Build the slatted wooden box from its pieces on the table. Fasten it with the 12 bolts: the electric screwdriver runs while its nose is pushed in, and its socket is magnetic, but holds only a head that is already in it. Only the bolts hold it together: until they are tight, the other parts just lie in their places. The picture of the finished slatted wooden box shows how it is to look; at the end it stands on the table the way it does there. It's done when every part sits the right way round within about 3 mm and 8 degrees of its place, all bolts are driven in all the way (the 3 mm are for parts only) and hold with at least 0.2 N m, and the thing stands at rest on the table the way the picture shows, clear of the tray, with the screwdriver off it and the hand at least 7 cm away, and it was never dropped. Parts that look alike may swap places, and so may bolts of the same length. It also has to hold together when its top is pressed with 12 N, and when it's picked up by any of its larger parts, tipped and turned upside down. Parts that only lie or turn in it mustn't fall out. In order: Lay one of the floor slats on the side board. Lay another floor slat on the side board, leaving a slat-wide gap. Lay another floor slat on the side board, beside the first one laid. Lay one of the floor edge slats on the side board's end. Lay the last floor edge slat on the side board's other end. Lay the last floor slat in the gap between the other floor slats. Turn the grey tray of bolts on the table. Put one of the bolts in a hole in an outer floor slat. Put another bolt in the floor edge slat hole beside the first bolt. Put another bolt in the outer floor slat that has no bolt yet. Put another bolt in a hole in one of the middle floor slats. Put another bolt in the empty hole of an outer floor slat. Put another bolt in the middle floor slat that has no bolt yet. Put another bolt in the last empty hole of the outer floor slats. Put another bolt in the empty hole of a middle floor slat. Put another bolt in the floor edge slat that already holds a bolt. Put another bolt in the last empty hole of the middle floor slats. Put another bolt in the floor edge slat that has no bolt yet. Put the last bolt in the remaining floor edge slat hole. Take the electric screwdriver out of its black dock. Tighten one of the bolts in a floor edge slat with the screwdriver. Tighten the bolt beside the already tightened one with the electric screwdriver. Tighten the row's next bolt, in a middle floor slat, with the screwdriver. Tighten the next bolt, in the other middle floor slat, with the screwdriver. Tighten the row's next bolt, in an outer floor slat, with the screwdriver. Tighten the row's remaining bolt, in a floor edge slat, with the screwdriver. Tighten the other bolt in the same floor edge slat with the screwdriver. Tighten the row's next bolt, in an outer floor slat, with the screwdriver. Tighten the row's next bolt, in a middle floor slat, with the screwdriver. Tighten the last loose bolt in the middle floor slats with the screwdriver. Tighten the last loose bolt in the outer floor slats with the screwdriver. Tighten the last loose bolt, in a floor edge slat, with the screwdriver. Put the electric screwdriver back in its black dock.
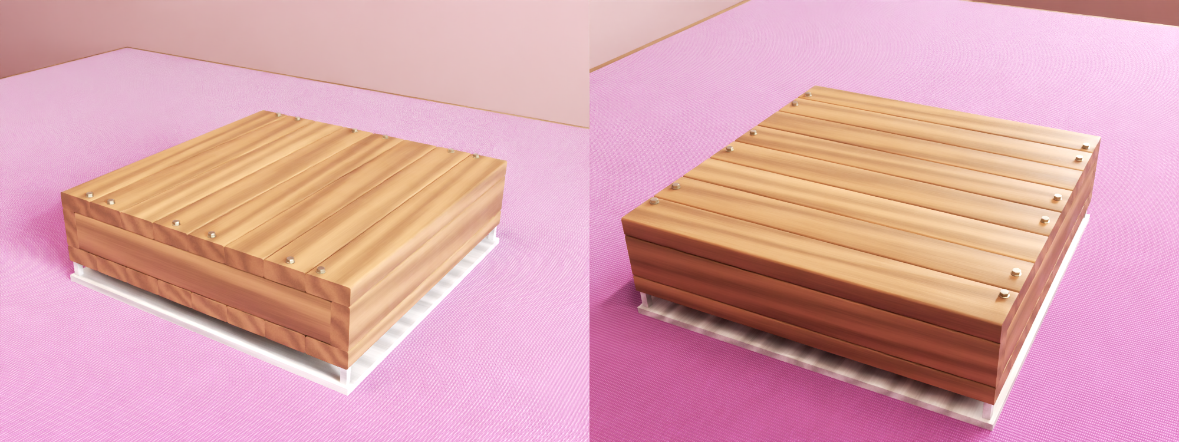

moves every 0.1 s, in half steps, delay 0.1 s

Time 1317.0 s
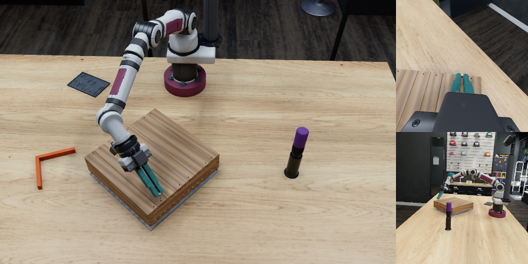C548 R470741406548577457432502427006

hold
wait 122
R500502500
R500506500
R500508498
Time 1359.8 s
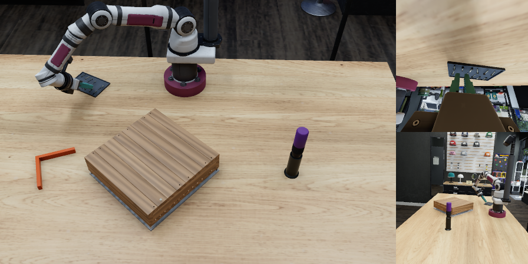C548 R390764548531571563410500544010

R500514500
R500512500
R500510500
hold
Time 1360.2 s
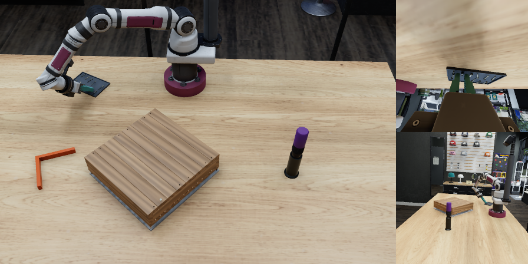C548 R390767548531571563410500544010

hold
R500500500500502500490
hold
hold
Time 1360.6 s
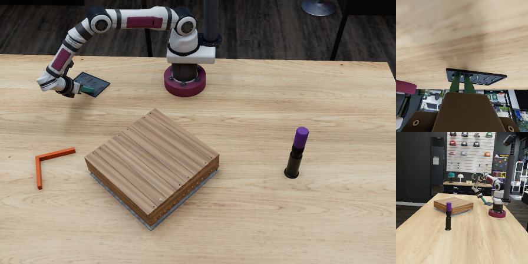C548 R390768548531571563411500545010

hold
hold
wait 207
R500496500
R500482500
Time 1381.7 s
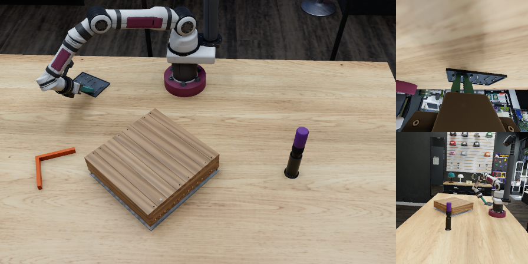C548 R390768548531571563411500545006

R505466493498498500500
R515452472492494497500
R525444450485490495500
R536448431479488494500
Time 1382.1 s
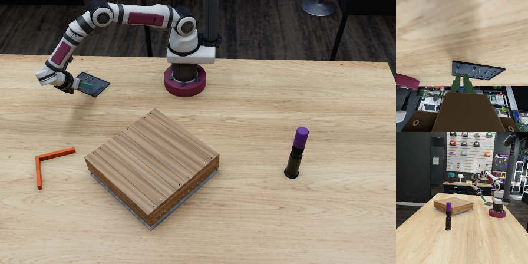C548 R392760544530574561409502542007

R543454418475488494500
R546460411471486493500
R549466407469484492500
R549468407469484492500
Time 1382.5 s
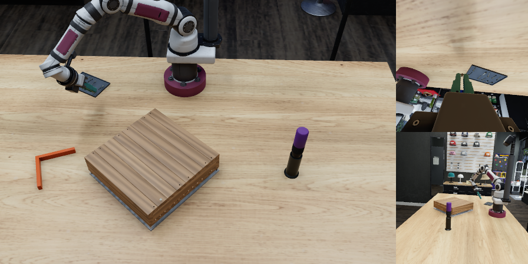C548 R401750526526583549405512530006

R549470405469484492500
R549474405468484494500
R550478403468482494500
R550478401468482494500
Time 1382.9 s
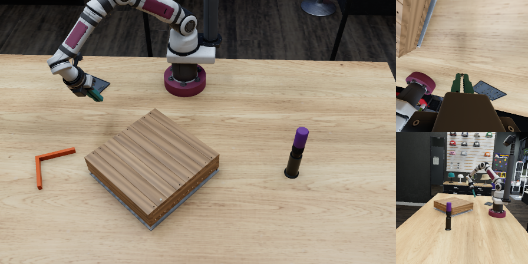C548 R411744506524591533403520514006

R550478401468482494500
R552478400467482494500
R552478400467484494500
R550480399467484494500
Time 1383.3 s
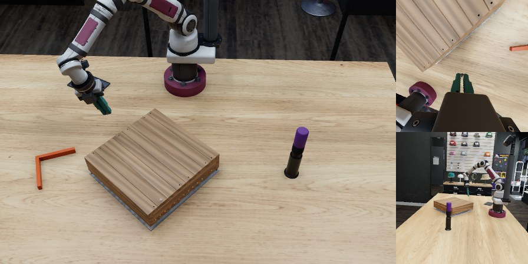C548 R422739485523596515403524495006

R550482399468482494500
R551484397468482496500
R551486397466484496500
R550488399466484496500
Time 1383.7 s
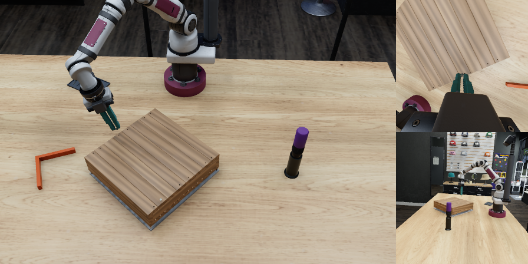C548 R433735464525597497406524477006

R550488399466484496500
R550490399466484496500
R551492397466484496500
R550494399468486496500
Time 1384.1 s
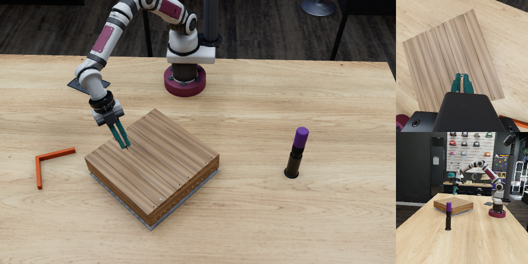C548 R444733442529593479410519460006

R552496400468486496500
R551500397468486496500
R551504397468488496500
R550512399468490496500
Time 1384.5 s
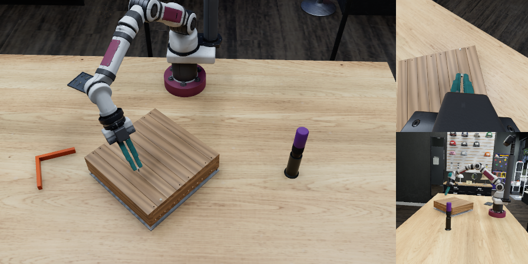C548 R455733421534587464416511447006

R547518409468490496500
R536526425474492497500
R526532446482496497500
R513532472
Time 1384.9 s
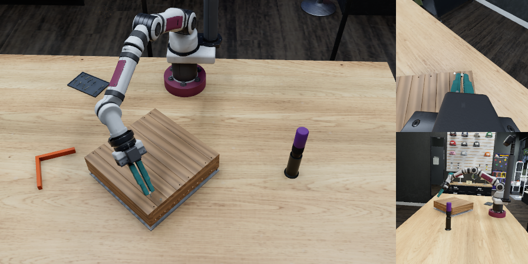C548 R464737403539578451420503440006

R504524490
R500512498
hold
R500502500
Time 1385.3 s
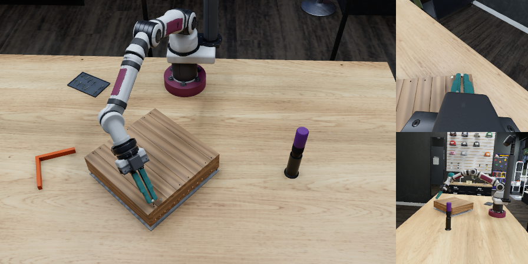C548 R465741401540576449420502440006

hold
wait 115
R500504500
R498506500
R498506500
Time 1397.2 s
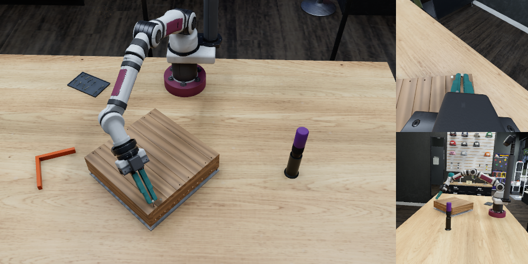C548 R465742401540577449420502440006

hold
R500502500
R500502498
hold
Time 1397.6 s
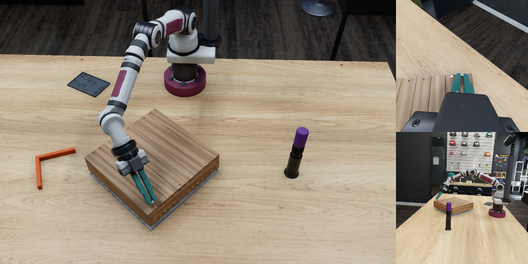C548 R465743401540577449420502440006

R500502500
R500502500
R500502500
R500504500
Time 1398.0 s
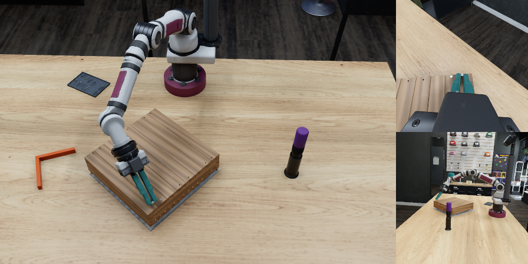C548 R465743401540576449420502440006

R500504500
R500504500
R500506500
R500508500
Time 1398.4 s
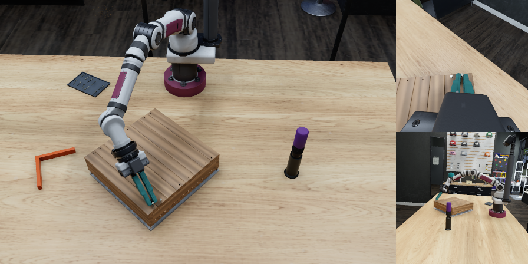C548 R465744401540577449420502440006

R500508500
R500506500
hold
hold
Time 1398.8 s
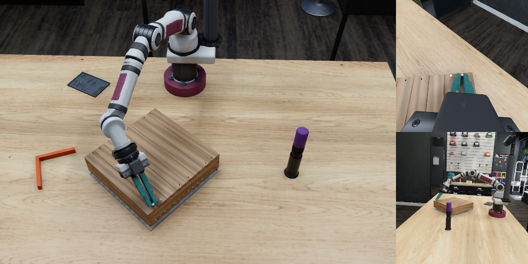C548 R465746401540577449420502440006

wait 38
R500500502
hold
hold
hold
hold
hold
hold
hold
hold
hold
hold
hold
hold
hold
hold
hold
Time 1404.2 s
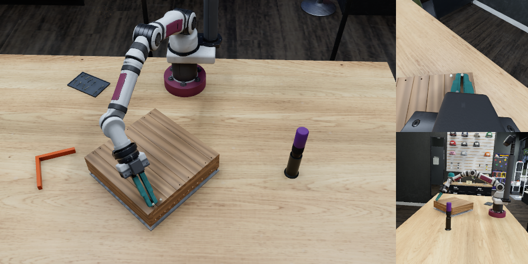C548 R465746401540576449420502440006

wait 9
R500500502500500500514
R500500502500500500506
hold
hold
hold
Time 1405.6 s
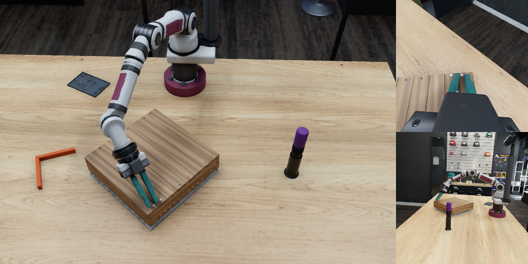C548 R465746401540576449420502440012

hold
hold
hold
hold
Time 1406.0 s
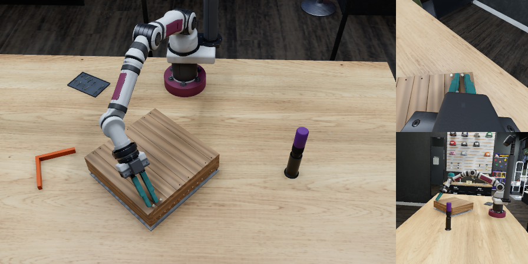C548 R465746401540576449420502440012

hold
hold
hold
hold
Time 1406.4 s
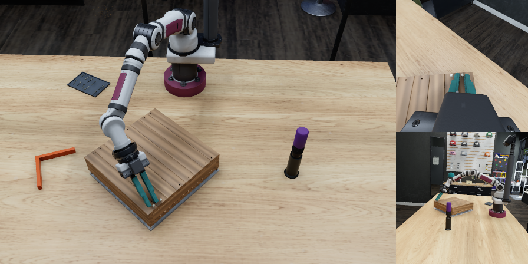C548 R465746401540576449420502440012

hold
hold
hold
hold
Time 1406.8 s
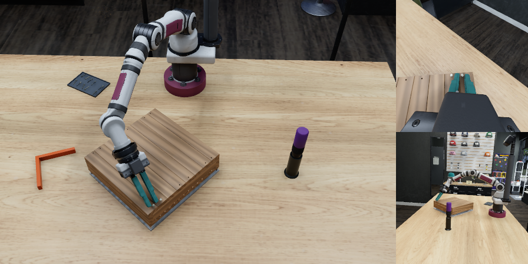C548 R465746401540576449420502440012

hold
hold
hold
hold
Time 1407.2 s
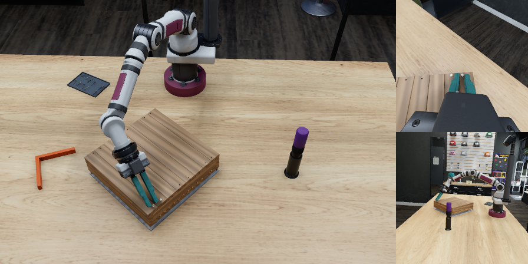C548 R465746401540576449420502440012

hold
hold
hold
hold
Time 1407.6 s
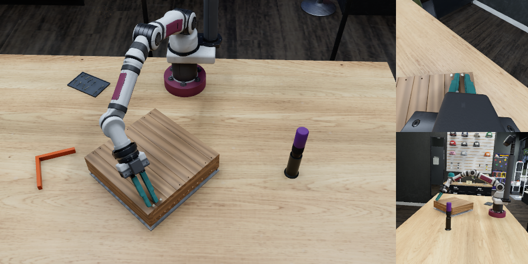C548 R465746401540576449420502440012

hold
hold
hold
hold
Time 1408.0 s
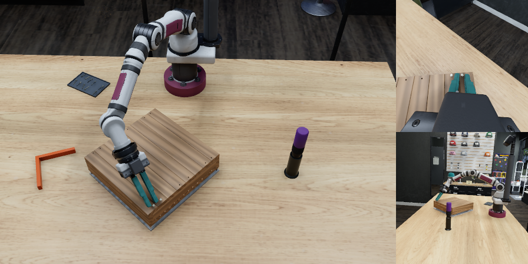C548 R465746401540576449420502440012

hold
hold
hold
hold
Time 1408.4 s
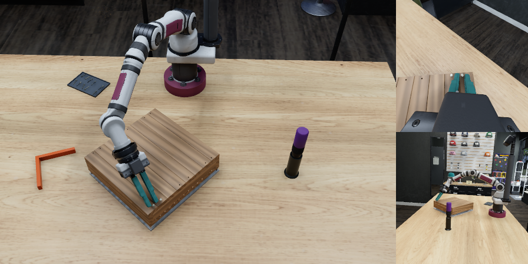C548 R465746401540576449420502440012

hold
hold
hold
hold
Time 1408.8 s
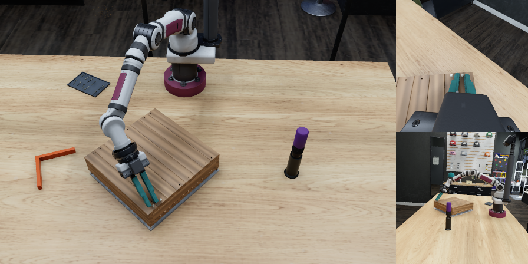C548 R465746401540576449420502440012

hold
hold
hold
hold
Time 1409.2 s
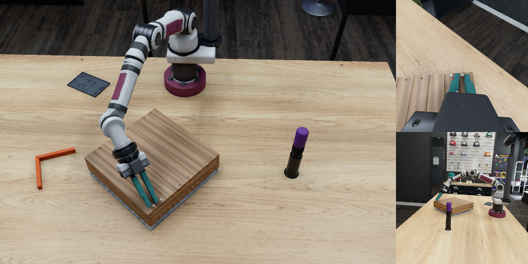C548 R465746401540576449420502440012

hold
hold
hold
hold
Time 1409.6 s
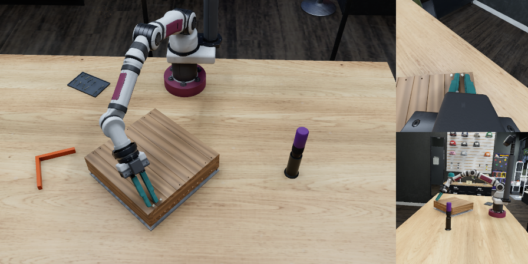C548 R465746401540576449420502440012

hold
hold
hold
hold
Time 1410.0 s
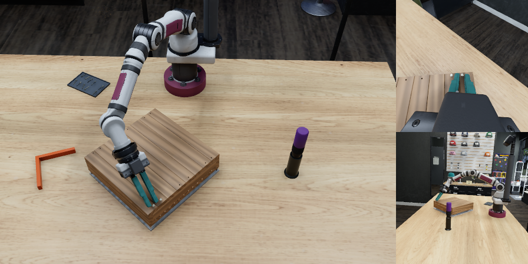C548 R465746401540576449420502440012

hold
hold
hold
hold
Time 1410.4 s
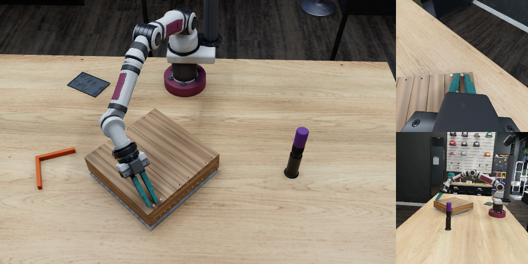C548 R465746401540576449420502440012

hold
hold
hold
hold
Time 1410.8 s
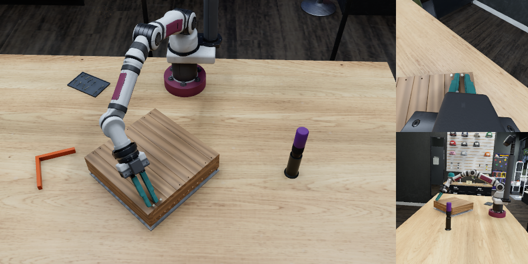C548 R465746401540576449420502440012

hold
hold
hold
hold
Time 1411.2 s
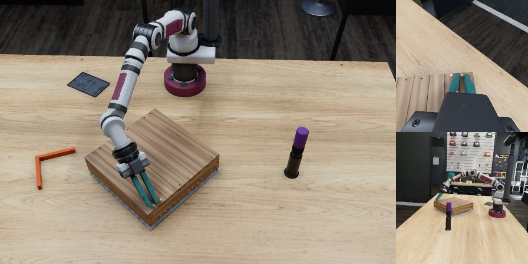C548 R465746401540576449420502440012

hold
hold
hold
hold
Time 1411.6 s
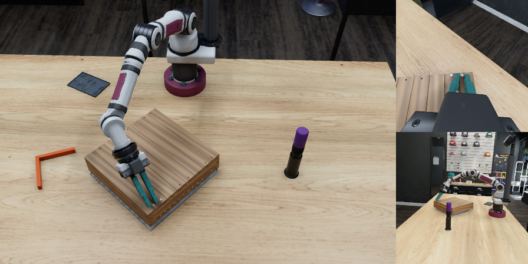C548 R465746401540576449420502440012

hold
hold
hold
hold
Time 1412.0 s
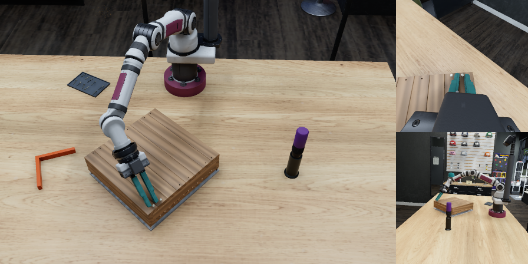C548 R465746401540576449420502440012

hold
hold
hold
hold
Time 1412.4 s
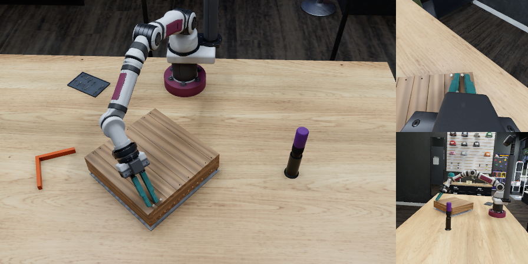C548 R465746401540576449420502440012

hold
hold
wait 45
R500490500
R500474500
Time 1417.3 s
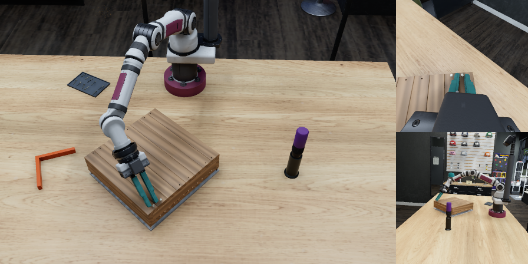C548 R465745401540576449420502440012

R491460515503508496500
R479452539510524490500
R467458561515536482500
R458472576520546477500
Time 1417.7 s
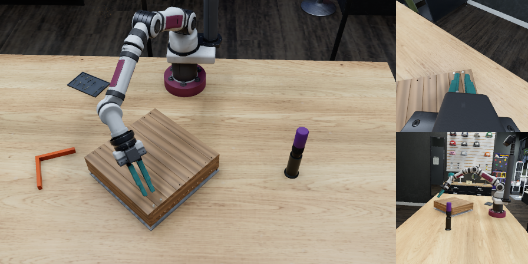C548 R462737407537577448414508450012

R454484585523550476500
R452492589523552474500
R452496589521550473500
R452498589519550473500
